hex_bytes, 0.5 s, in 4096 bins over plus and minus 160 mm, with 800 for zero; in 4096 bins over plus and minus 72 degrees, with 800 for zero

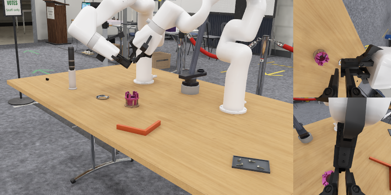R -91 286 1472, 82 57 0, 0 0 -100, 13. L -46 260 1469, -57 82 12, -82 -57 0, 14. Camera 510, 1 29 96, 100 -2 0

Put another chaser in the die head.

800800800800800800FFF7FF8037FB800800800FFF
